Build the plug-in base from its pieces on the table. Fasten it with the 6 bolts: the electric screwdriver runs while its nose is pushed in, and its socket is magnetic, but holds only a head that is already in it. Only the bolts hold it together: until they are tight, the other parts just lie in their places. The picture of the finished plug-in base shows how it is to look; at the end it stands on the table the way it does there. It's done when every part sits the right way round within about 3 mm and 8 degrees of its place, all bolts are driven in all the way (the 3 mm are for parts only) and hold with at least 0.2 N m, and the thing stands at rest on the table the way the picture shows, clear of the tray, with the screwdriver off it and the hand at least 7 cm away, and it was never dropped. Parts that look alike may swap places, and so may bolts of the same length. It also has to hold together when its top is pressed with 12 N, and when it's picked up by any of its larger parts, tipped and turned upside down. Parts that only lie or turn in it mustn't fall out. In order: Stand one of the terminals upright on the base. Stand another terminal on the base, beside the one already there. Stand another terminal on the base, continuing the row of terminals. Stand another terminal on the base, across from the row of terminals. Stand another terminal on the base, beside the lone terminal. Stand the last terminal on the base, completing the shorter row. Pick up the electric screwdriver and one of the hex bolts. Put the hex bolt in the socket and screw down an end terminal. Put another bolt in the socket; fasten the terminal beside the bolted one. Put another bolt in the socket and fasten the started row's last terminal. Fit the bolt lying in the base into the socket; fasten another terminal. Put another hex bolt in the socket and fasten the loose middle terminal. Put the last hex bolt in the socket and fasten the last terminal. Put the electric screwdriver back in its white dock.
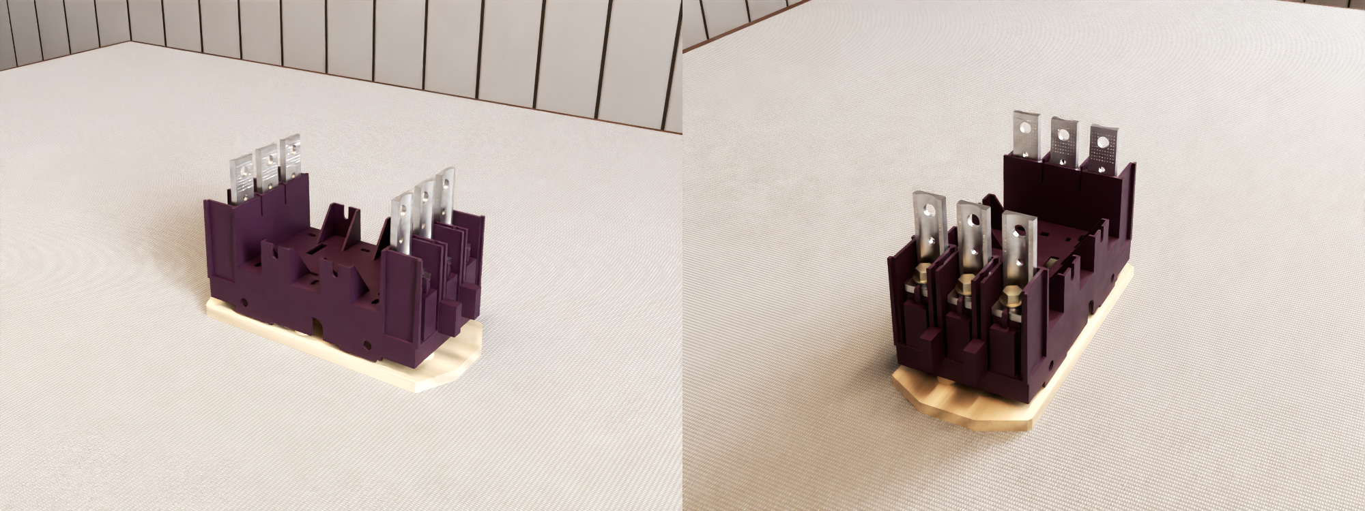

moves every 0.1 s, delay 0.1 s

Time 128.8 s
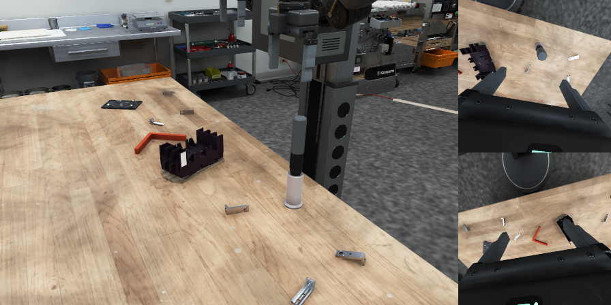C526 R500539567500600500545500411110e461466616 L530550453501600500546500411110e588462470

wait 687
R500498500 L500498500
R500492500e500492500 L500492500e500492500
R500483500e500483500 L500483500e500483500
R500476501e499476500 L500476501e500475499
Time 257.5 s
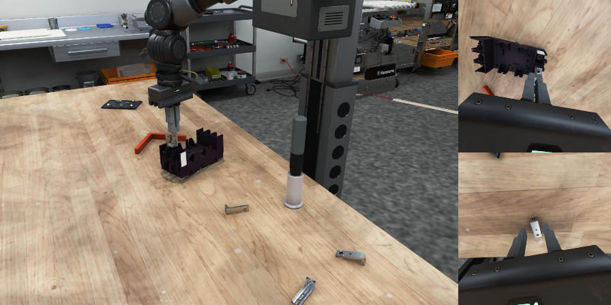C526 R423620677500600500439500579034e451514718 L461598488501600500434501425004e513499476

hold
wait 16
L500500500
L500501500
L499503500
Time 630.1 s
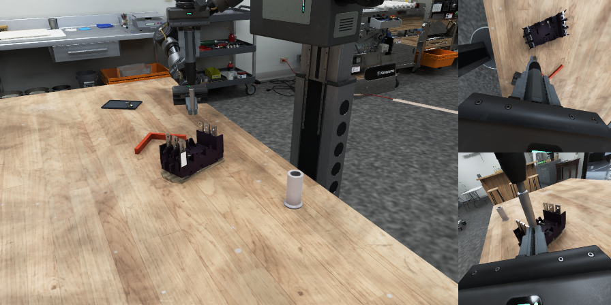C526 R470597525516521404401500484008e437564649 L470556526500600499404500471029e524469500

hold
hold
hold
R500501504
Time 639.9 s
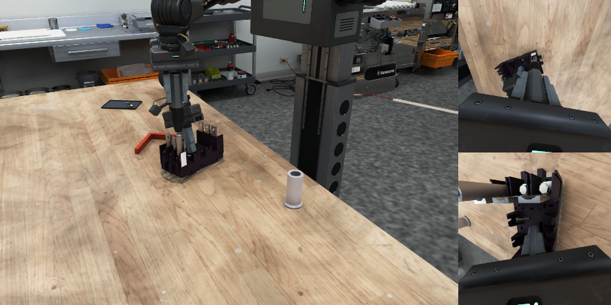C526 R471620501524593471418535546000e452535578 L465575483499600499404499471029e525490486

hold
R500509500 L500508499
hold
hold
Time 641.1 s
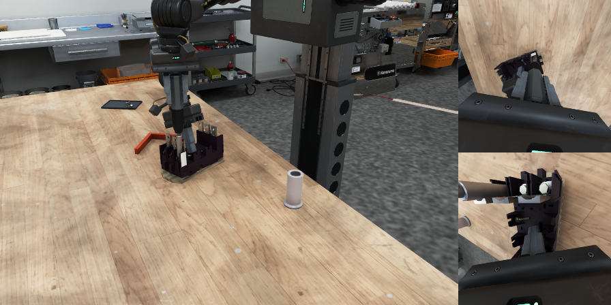C526 R471620501524593471418535546000e452535578 L465576483499600499404499471029e525490486

L500508499
L500508499
L500508499
hold
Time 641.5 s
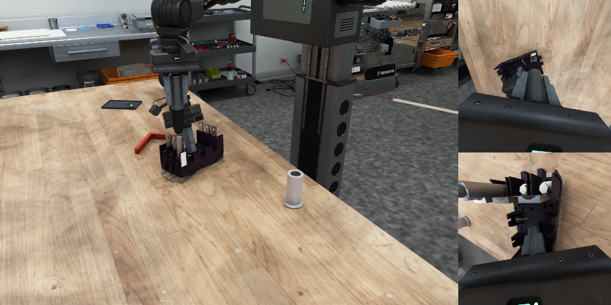C526 R471620501524593471418535546000e452535578 L465576483499600499404499470029e525491486

hold
hold
hold
Re503509501 Le497535494
hold
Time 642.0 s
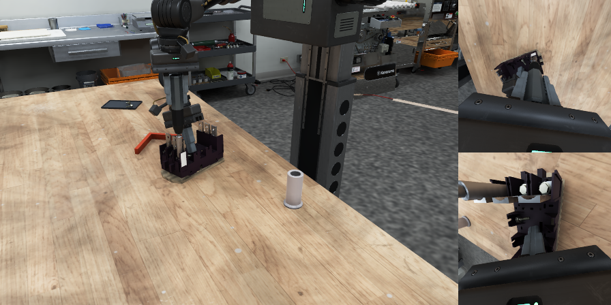C526 R471620501524593471418535546000e452536578 L464576483499600499404499471029e524495486

hold
hold
hold
hold
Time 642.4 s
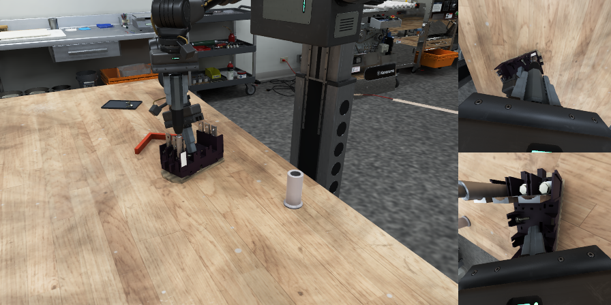C526 R471620501524593471418535546000e452536578 L465576483499600499404498471029e524498485

hold
hold
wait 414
L500506500
L500504500e500498501
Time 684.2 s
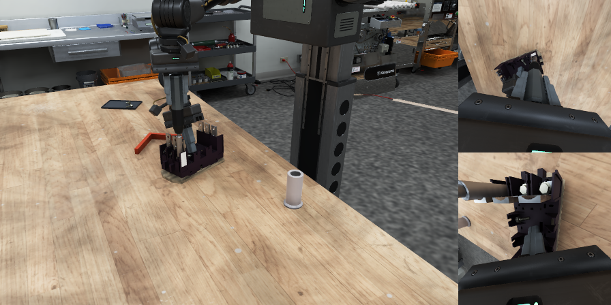C526 R471620501524593471418535546000e452536579 L465576483499600499404499471029e524498485

L500499499
L500494499e499491502
L500494498
R500508500 L499492498e499489504
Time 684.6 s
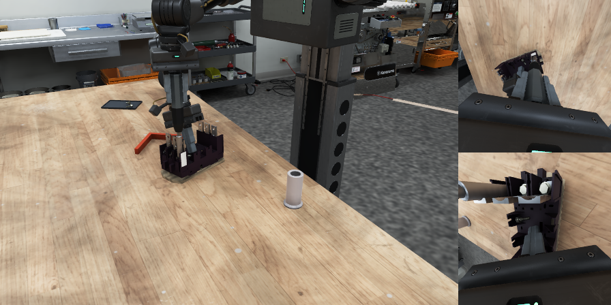C526 R471620501525593472418536546000e453536578 L465574483499600499404499472029e525495485

R499505501 L499492499
R498501502 L498491499e500489504
R496494504 L498487499e500485504
R495486506 L498481499e500481506
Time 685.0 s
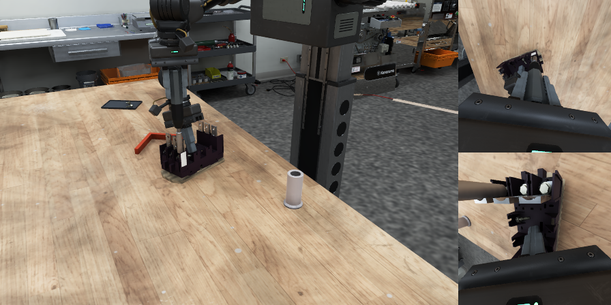C526 R471619501525593472418536546000e451535579 L464571482500600500404500471029e524490487

R495479506 L498477500e500478508
R496478507 L499475500
R496482507500501500500 L500477502e501479508
R495488508501502499500 L501483507e502480507
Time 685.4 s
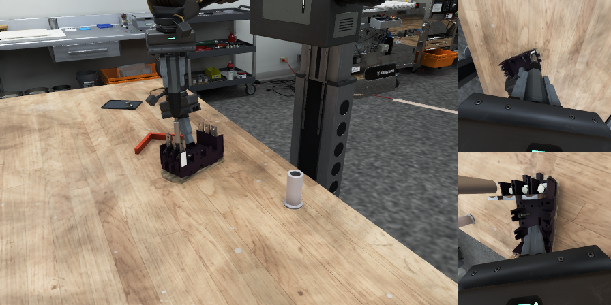C526 R468611504524593472418535546000e446531583 L463561482500600500404500471029e525482490

R492493514502504499500 L502488516e504482506
R488497521503506499500 L503491524e504483504
R483501529504509499500 L505492534e504483505
R480503535505512498500 L506492541e503482507
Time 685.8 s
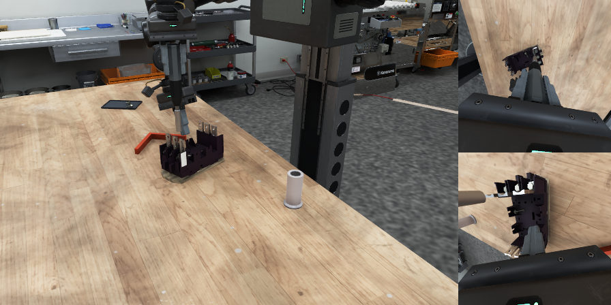C526 R464608511523594473422534553000e440530590 L464557490500600499404500471029e526474492

R477504541506513498500 L507493546
R474503544506514498500 L507492548
R474502546506515498500 L507493548
R475501545506515499514 L507492546e496490514
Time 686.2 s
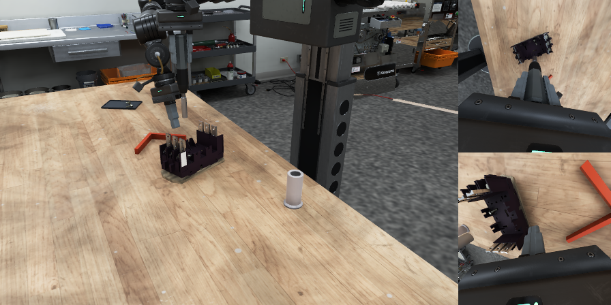C526 R454610528521595476436531570000e432532605 L467554509500600499404499471029e526470495

R475502545506515499506 L506493540
R475503545506515499507 L505494532
R475503545506515499500e487495538 L503495522
R476503544505515499500e488489536 L502496513e498495508
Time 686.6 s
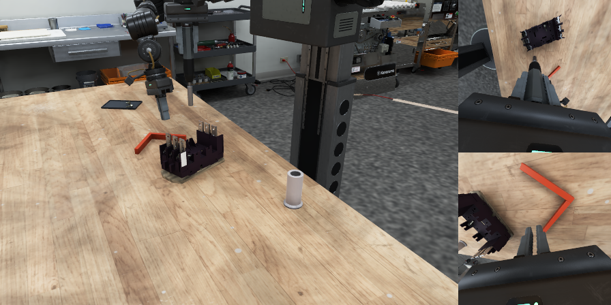C526 R443610548517597480454525585002e426532622 L469552525500600499404499472029e525467500

R476503543505515499500 L501498506
R476503543505516499504
R475503545505516500500
R474503546505515500500
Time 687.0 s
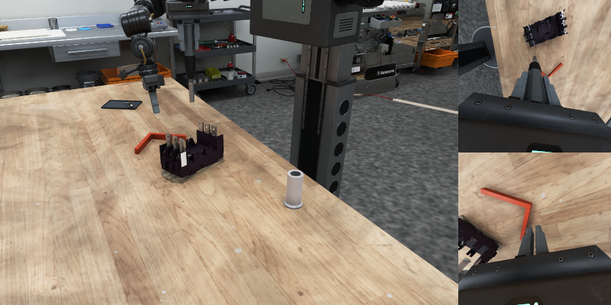C526 R433612566514598483475520595006e422529638 L470551527500600499404500471029e525466501

R474502546505515500500
R475501544505515500503
R475501544505516500500
R474502544505516501500
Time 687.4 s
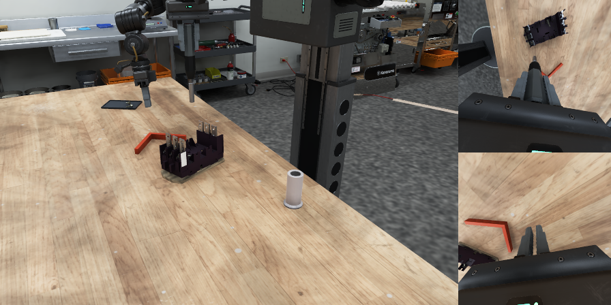C526 R422613585511599488497513599008e422528653 L469551527500600499404500471029e525466501

R474502544504516501500
R474501544504515501500e503492529
R473502544504515501500
R473503544504516501503
